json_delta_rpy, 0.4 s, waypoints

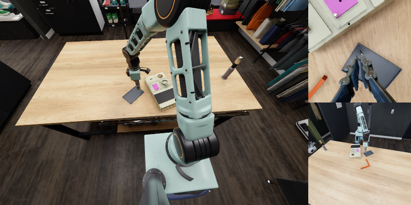R 479 201 825, 0 0 -100, -100 -2 0, 6. Base. Camera -13 129 1427, 50 -5 -87, -9 -100 0

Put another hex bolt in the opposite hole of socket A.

{"arm": {"position": {"x": -25.6, "y": -41.2, "z": 51.2}, "rotation": {"roll": -0.4, "pitch": 0.1, "yaw": -3.7}}}
